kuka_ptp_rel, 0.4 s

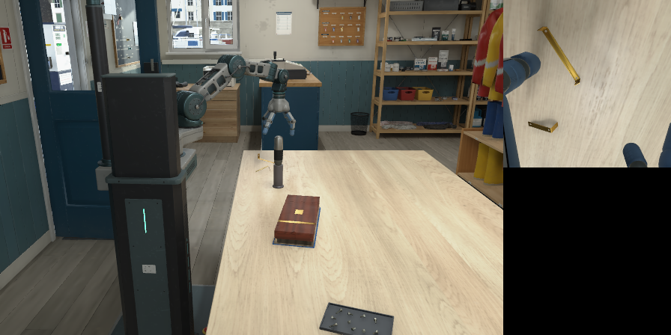R joints 24 21 50 59 -1 71 75, 571 -423 920, 0 1 -100, -49 -87 -1, 130, tips 0 -75 158, 124 0 138, 0 74 158, -124 0 138. Torso joints 588. Base. Camera -1498 -456 1374, 95 8 -30, 8 -100 -1

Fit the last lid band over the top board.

PTP_REL {A1 -6.03, A2 2.84, A3 2.68, A4 6.82, A5 0.42, A6 -9.71, A7 14.69}
GRIP(130.5)
